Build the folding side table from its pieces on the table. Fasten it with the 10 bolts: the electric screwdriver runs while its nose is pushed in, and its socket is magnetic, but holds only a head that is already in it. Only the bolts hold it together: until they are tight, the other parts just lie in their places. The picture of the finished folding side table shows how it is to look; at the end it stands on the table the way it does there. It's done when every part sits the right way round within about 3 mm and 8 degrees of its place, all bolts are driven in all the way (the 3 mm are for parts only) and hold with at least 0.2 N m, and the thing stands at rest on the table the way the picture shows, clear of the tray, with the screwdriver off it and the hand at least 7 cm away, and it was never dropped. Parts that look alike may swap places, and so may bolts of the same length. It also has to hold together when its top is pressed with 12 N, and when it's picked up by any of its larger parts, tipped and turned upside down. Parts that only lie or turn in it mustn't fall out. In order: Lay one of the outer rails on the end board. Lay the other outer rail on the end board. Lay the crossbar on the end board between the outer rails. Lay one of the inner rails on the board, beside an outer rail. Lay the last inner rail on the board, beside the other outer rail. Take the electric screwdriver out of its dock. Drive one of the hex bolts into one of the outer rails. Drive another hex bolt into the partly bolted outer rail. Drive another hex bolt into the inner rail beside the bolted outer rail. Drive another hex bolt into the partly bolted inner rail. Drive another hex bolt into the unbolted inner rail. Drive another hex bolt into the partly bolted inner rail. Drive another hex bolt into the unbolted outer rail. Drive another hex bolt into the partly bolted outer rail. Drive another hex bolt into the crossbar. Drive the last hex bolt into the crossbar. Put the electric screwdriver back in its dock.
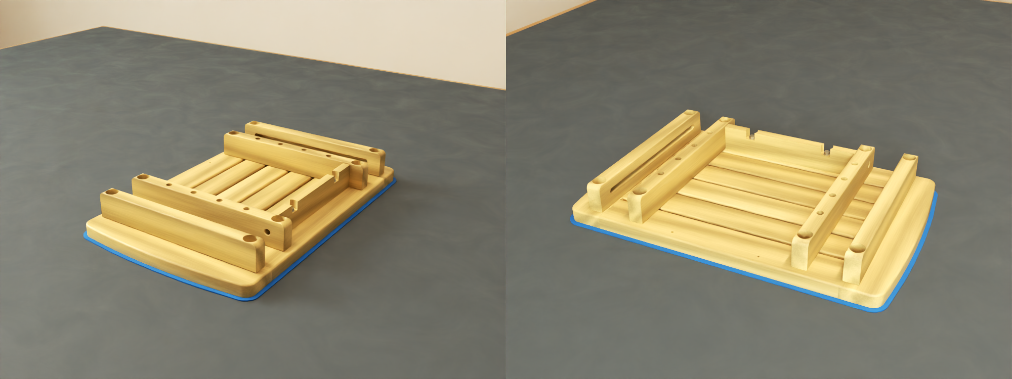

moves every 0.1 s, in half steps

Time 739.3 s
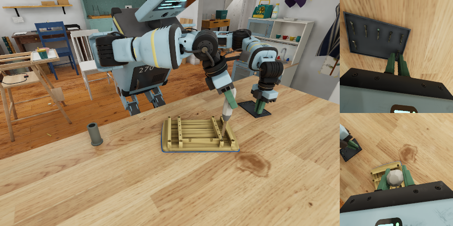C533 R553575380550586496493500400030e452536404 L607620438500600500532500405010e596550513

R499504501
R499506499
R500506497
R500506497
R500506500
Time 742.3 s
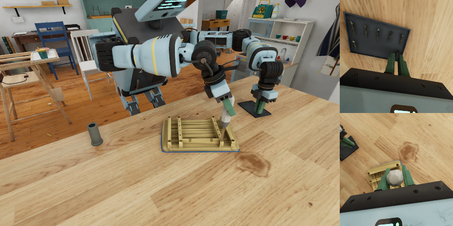C533 R553582380550586497493500400030e451540403 L607620438500600500532500405010e596550513

R500498503
R497498503
hold
hold
R499500499
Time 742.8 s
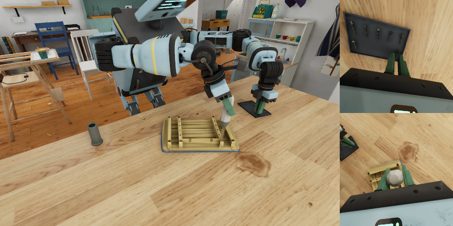C533 R552582380550586496493500400030e450540402 L607620438500600500532500405010e596550513

R500500500
R500498500
hold
R500498500
hold
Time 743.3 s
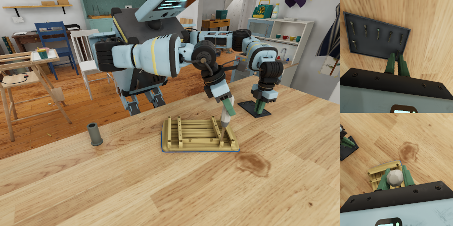C533 R552582380550586496493500400030e451540402 L607620438500600500532500405010e596550513

hold
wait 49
R500500500 L501502501
L503506503
R500502500 L501510501
R500506500 L500510500
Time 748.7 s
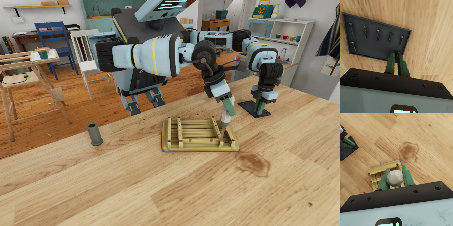C533 R553582380550586496493500400030e451540402 L607622439500600500532500405010e596551513

R500508500 L500510500
R500510500 L500510500
R500512500 L499510499
L500510497
hold
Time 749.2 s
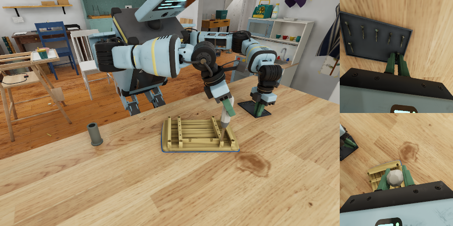C533 R552582380550586496493500400030e451540402 L607624439500600500532500405010e596552513

R501510499
hold
hold
hold
hold
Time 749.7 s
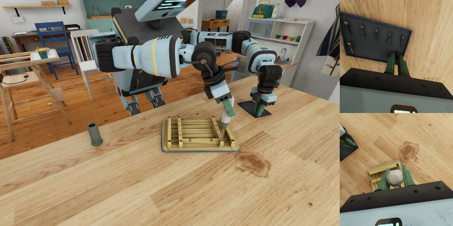C533 R553582380550586496493500400030e451541402 L607624439500600500532500405010e596552513

R500510500
hold
R500510500
hold
R500510500 L500502500
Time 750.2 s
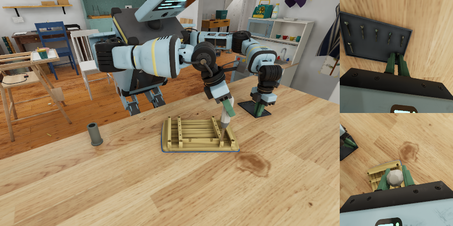C533 R552583380550586496493499400030e451541402 L607624439500600500532500405010e596552513

R500512500
hold
hold
Re501498501
R501512499 Le500498500
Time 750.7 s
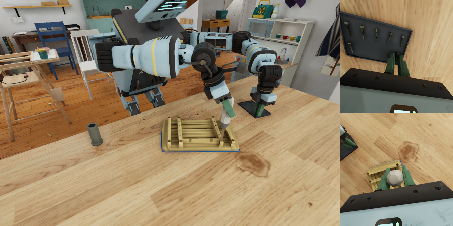C533 R552583380551586496493500400030e450540402 L607624439500600500532500405009e596553513

hold
hold
R501514501
hold
hold
